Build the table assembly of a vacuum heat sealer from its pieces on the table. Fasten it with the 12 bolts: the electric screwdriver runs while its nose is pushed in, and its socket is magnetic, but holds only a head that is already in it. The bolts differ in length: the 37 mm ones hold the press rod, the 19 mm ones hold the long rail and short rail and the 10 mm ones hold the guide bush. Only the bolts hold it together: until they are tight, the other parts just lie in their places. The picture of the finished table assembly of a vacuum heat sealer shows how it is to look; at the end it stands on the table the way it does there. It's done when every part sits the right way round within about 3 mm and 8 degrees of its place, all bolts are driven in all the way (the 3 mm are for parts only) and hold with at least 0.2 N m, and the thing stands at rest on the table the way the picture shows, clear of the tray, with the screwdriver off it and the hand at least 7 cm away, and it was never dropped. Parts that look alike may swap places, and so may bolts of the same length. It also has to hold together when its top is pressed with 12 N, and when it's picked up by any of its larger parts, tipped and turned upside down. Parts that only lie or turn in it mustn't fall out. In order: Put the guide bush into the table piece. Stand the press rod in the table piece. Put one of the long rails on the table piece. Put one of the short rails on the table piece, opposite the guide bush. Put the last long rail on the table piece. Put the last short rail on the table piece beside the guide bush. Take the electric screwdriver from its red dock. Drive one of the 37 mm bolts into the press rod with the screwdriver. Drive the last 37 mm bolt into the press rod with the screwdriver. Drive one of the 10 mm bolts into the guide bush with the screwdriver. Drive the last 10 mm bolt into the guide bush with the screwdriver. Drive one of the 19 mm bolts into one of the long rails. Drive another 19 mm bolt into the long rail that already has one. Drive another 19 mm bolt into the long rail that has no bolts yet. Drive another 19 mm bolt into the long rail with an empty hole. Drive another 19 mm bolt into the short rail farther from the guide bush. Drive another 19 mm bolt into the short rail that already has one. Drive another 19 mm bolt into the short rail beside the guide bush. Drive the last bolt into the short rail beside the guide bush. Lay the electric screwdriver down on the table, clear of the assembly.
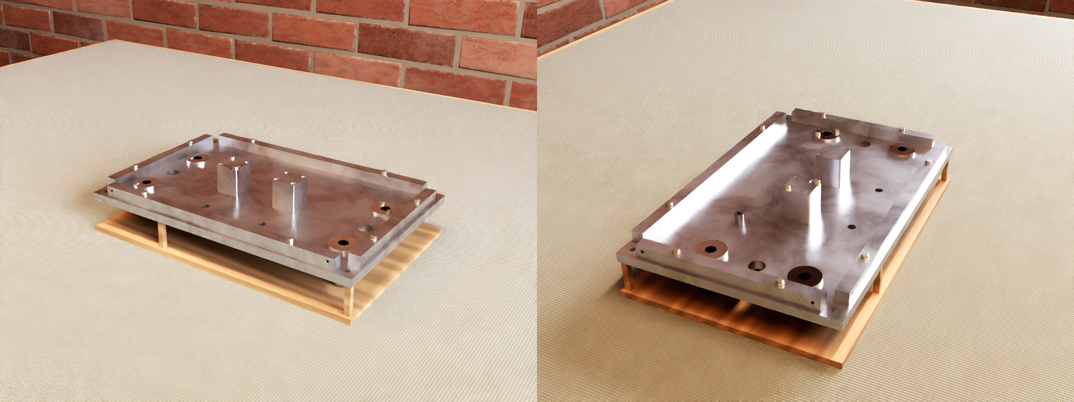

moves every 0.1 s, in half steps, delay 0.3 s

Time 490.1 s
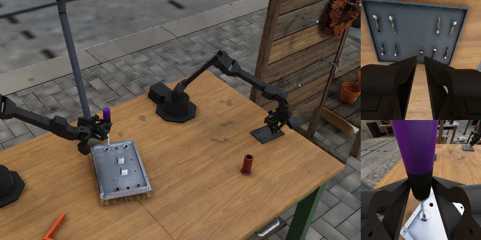C539 R440815632548540578586494450031 L637853675504600498582498557012

hold
hold
hold
hold
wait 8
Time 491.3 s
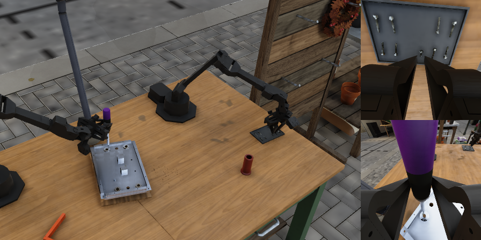C539 R440815632548540578586494450031 L637853675503600498582499557012

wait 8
R503484503 L506492500499504498500
R504492499503500497500 L505500495499510498500
R505496497 L506506493499514496500
R505498497 L505506495499510496500
R505496497 L504504495
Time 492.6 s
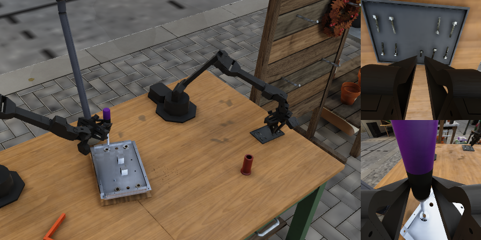C539 R440815632548540578586494450031 L637853675503600498582499557012

R505492497 L504502495
R502490499 L504498495
R502490499 L502498494
R501490498 L502496494
